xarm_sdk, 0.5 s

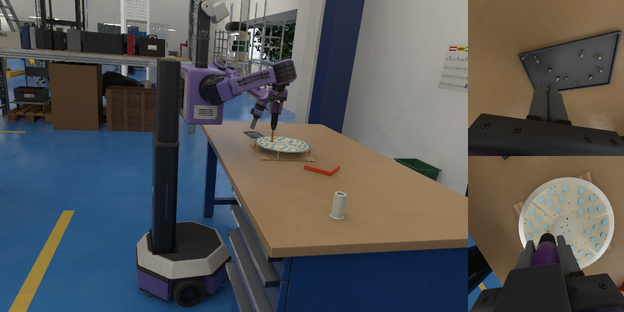R 454 -18 222, 10 25 -96, 94 -35 0, 37. L 484 375 47, -25 9 -96, -37 -93 0, 6. Base. Camera -311 -1701 523, 30 91 -29, 95 -29 8
right.set_servo_cartesian([454.1, -17.9, 222.1, 179.7, -15.4, 69.8])
right.set_gripper_position(334)
left.set_servo_cartesian([484.2, 375.5, 47.3, 179.9, 15.3, -21.6])
left.set_gripper_position(54)
base.move(0.0, 0.0, 0.0)

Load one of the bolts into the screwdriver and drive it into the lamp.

right.set_servo_cartesian([454.9, -18.3, 217.7, 179.8, -14.9, 69.8])
right.set_gripper_position(1)
left.set_servo_cartesian([484.8, 374.3, 30.7, 180.1, 14.8, -29.2])
left.set_gripper_position(72)
base.move(-0.1, 0.0, 0.0)
